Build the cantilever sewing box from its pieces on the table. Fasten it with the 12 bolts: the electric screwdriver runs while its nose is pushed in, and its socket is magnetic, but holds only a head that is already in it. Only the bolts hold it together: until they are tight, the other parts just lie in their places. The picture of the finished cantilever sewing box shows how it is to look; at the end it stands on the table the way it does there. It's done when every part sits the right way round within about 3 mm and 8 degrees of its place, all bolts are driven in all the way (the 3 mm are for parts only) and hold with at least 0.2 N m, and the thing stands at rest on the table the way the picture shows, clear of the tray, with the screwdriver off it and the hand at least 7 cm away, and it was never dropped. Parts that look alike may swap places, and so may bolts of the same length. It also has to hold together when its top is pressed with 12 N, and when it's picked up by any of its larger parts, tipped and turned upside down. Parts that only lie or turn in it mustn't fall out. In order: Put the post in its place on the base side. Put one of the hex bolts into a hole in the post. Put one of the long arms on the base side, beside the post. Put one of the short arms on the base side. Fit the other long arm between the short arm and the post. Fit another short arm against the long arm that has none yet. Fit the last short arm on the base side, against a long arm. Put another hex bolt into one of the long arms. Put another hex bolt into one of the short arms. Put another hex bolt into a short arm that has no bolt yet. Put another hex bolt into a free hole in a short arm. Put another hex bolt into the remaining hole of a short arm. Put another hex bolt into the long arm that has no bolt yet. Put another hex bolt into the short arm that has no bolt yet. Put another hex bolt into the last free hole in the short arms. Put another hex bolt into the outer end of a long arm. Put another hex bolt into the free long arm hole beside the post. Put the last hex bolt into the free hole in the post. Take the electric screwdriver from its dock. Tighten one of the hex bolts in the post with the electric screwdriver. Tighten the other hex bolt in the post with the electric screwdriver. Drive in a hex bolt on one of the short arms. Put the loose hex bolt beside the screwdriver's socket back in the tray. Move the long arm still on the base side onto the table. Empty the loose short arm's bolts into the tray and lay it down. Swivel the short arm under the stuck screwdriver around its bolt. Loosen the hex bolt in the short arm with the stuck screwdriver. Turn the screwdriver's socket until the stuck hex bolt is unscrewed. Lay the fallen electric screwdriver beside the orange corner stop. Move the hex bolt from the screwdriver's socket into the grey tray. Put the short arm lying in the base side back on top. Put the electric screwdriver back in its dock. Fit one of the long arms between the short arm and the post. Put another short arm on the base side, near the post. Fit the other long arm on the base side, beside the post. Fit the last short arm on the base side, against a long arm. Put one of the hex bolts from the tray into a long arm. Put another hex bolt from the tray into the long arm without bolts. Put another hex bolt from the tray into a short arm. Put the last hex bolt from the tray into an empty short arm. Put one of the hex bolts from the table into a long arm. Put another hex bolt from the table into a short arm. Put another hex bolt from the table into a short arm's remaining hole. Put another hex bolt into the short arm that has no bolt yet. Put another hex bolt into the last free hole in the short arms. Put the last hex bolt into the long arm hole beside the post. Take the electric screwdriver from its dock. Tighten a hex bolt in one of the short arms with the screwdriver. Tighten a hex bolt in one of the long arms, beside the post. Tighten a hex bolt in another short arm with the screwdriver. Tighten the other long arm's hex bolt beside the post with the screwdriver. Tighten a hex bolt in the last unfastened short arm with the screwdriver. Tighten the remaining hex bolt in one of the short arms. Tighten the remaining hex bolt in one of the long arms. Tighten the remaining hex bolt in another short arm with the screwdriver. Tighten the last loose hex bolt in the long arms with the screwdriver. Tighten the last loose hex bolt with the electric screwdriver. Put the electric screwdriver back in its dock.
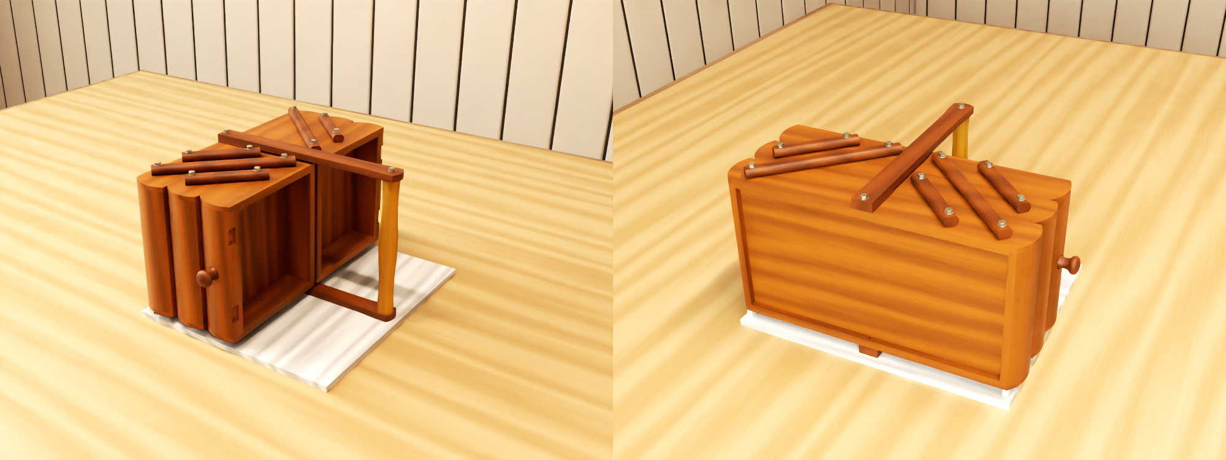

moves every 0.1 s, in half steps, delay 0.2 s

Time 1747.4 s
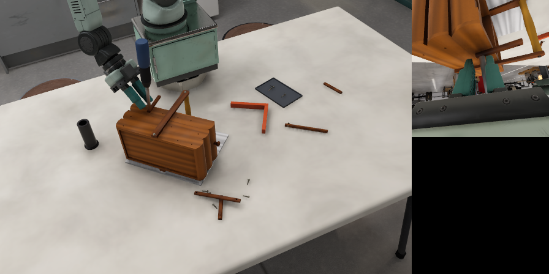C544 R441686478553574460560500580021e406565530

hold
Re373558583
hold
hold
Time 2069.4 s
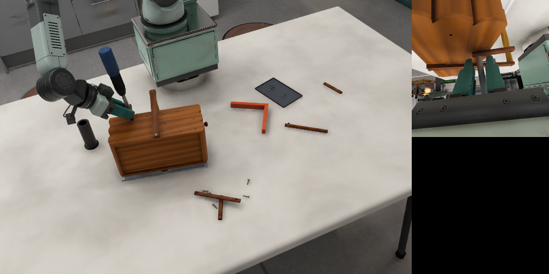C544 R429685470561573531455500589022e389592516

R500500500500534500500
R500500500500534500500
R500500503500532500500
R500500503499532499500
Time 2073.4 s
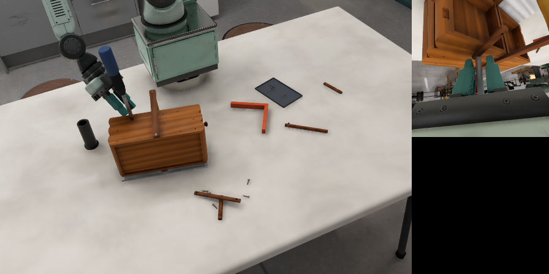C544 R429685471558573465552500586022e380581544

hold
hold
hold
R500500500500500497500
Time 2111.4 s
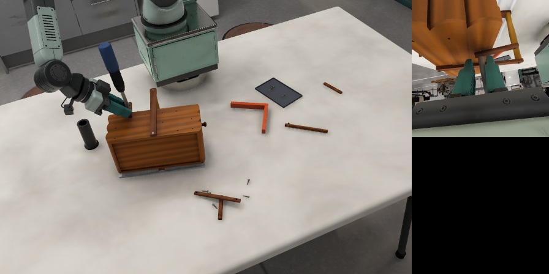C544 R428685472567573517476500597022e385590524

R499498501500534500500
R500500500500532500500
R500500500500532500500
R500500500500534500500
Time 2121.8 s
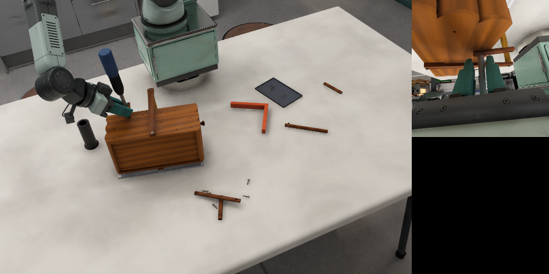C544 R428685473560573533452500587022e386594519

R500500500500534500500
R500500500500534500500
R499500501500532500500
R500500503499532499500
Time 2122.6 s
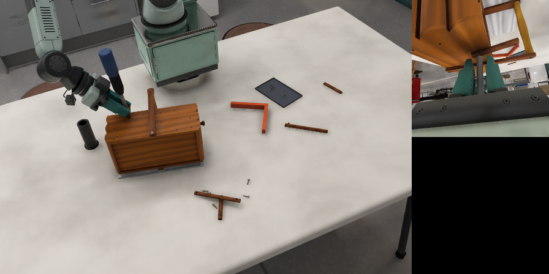C544 R427685473568573500500500600022e381587532

R501498501500532500500
R500500500500532500500
R499500501500532500500
R500500500500532500500
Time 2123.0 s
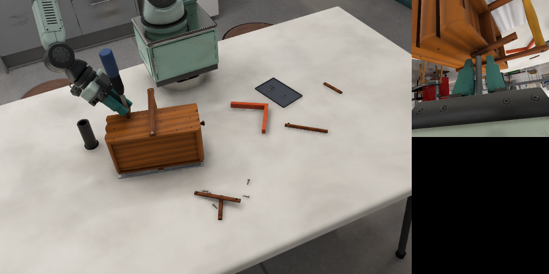C544 R428685473566573483525500597022e380584539

R500500500500532500500
R501500501500532500500
R501500501500524500500
hold
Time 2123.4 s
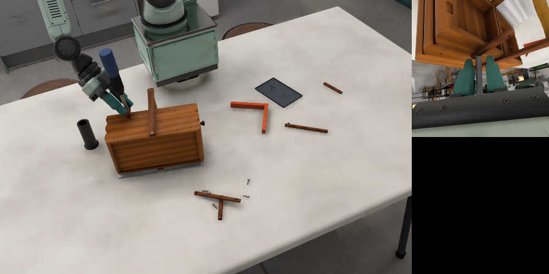C544 R428685474560573467548500588022e379582546

hold
hold
hold
hold
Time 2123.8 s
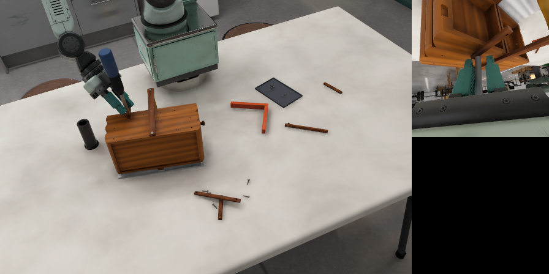C544 R428685474558573465552500585022e379582547

hold
hold
hold
hold
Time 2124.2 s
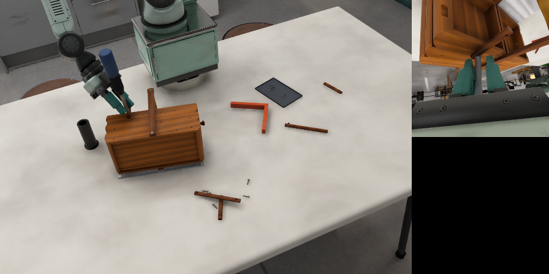C544 R428685474558573465552500585022e379582547

hold
hold
hold
hold
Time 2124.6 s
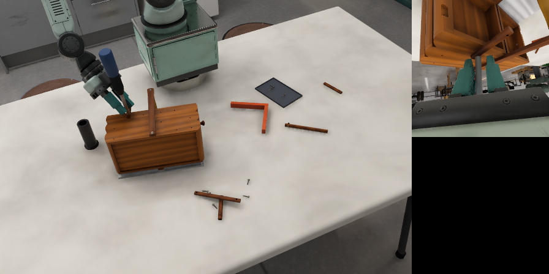C544 R428685474558573465552500585022e379582547

hold
hold
hold
hold
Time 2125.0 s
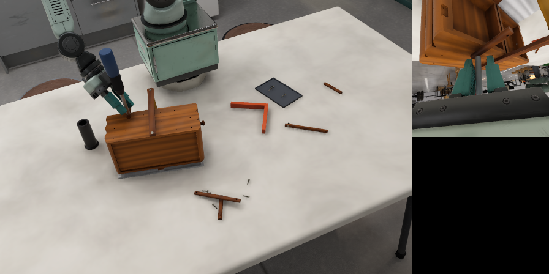C544 R428685474558573465552500585022e379582547

hold
hold
hold
hold
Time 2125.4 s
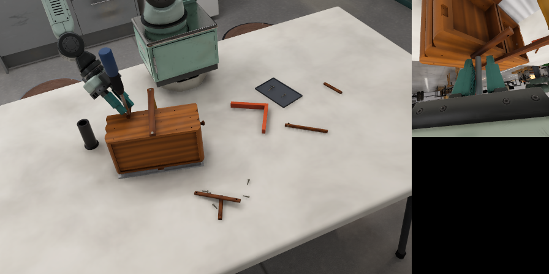C544 R428685474558573465552500586022e379582547

hold
hold
hold
hold
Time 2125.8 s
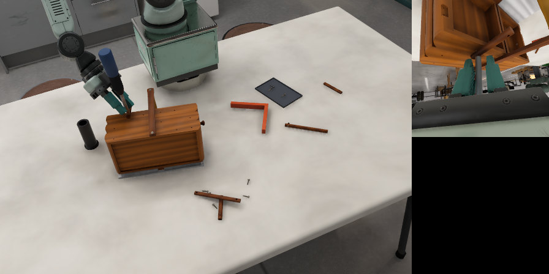C544 R428685474558573465552500586022e379582547

hold
hold
hold
hold
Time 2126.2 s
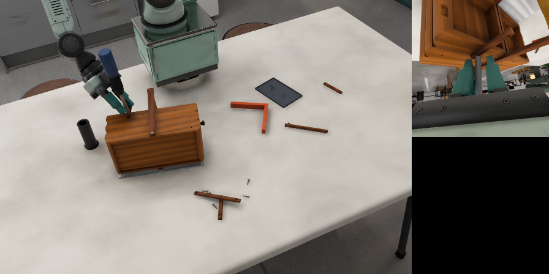C544 R428685474558573465552500585022e379582547

hold
hold
hold
hold
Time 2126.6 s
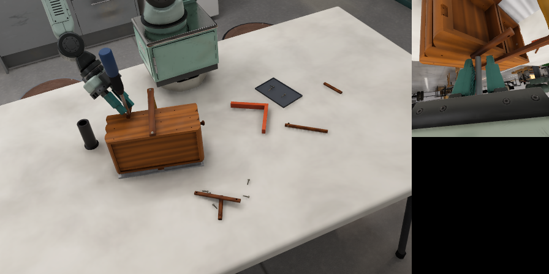C544 R428685474558573465552500586022e379582547

hold
R497500500501500499500
R494500500509500497500
R493500498513500496478
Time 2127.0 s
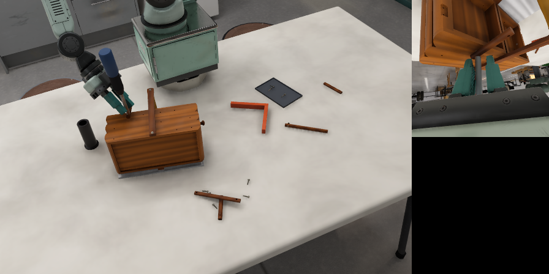C544 R428685474559573465552500586022e379582547

R494498497509500497500
R497500500
hold
hold
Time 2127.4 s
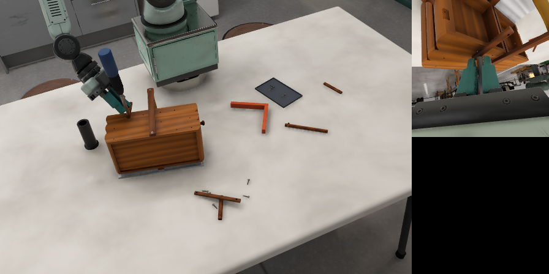C544 R426685473560574470552493585010e381580544

hold
R501500499500496500500
R501500499500484500500
R501500499499470499500
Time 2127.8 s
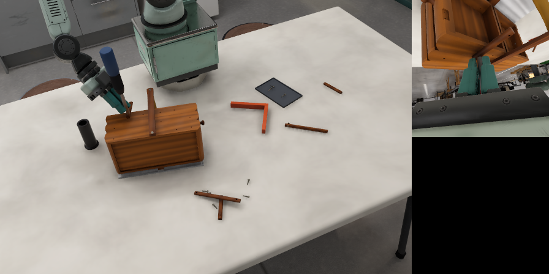C544 R426685473560574470551493586010e381580544

R501500499499466499500
R500500497499466501500
R500500497499466501500
R501500499500464500500
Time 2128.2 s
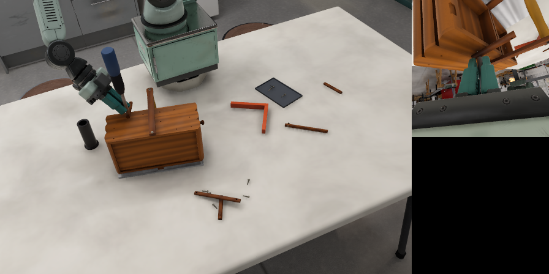C544 R426685473566574485529493595010e382583538

R501500499499464499500
R503500497499466499500
R503498497500464500500
R504498499500464500500
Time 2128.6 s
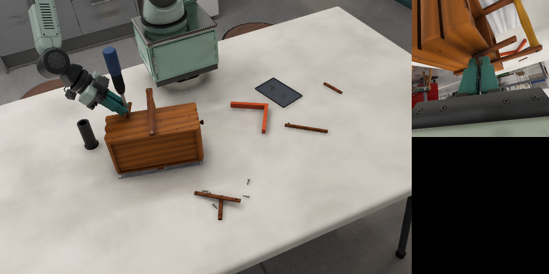C544 R426685473567574504502493600010e383586531

R504500499499466499500
R504500499499466499500
R506500497499466499500
R504500499500464500500
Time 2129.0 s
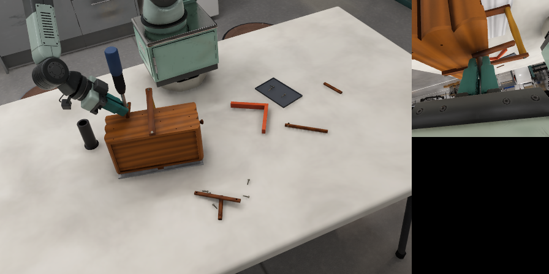C544 R426685473564574521476493597010e385590523

R504500499499466499500
R503500500500466497500
R504498502500464500500
R504498502500464500500
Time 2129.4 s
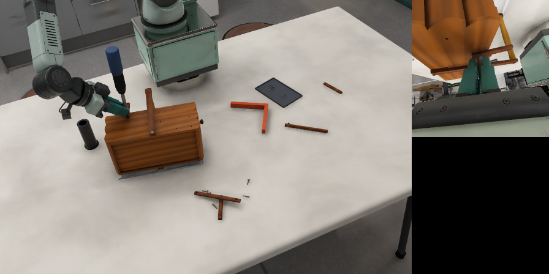C544 R426685472556574537451493587010e388594516

R504498502501462499500
R504500499500464497500
R506500500499464499500
R506500500500464500500
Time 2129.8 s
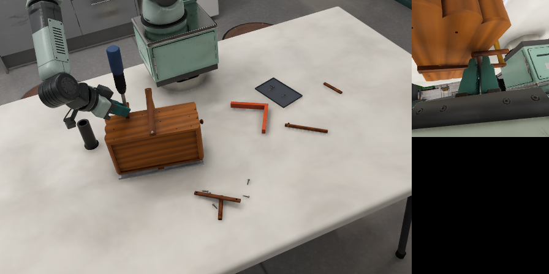C544 R426685473545574550432493573010e391596511

R506500500499466499500
R506500500499464499500
R504500502500466497500
R504500502501464499500
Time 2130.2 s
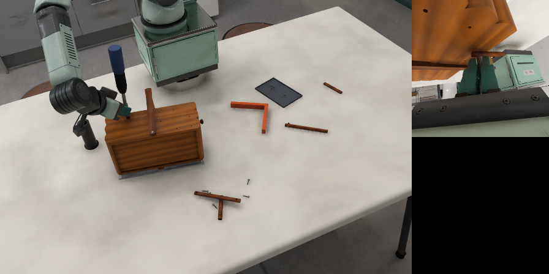C544 R426685472528574561413493549010e397598505

R504500502499466499500
R504500502499470499500
R503500500500482497500
R503500500500496497514
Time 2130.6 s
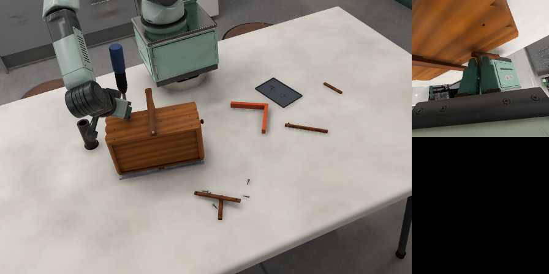C544 R427685473511574567403492525010e402599500

R503500500499500499512
R503500500499500499500
hold
R500500500500504497500
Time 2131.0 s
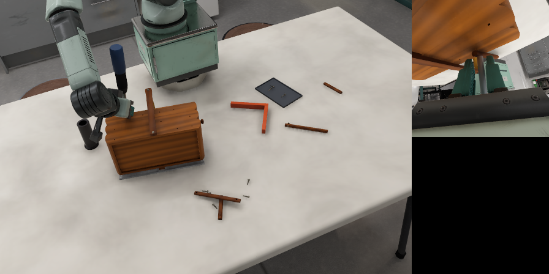C544 R427685473510574567403493522023e402599500

R499500499499516490500
R499500499498528486500
R499500499499532490500
R499500499500532497500
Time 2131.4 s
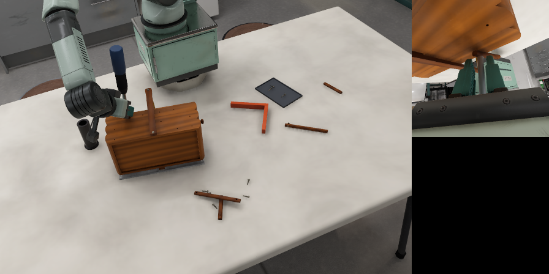C544 R427685472522573565406499533022e399600502

R500500500500532500500
R499500501500534500500
R499500501500532500500
R500500500500532500500
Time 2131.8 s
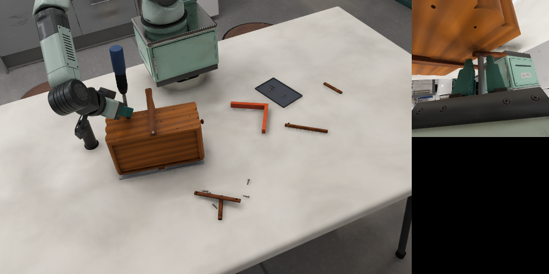C544 R427685472538573557417500556022e394599507

R499500501500534500500
R499500501500534500500
R500500500500532500500
R500500500500532500500
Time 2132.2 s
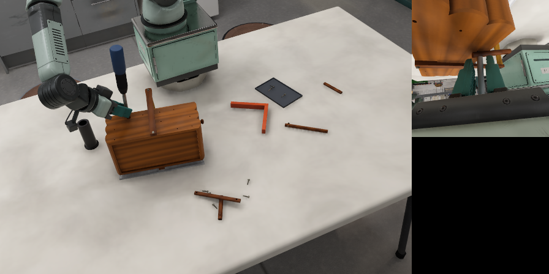C544 R427685472551573545434500575022e389597513

R499500501500532500500
R499498501499532499500
R499498501499532499500
R499500501500532500500
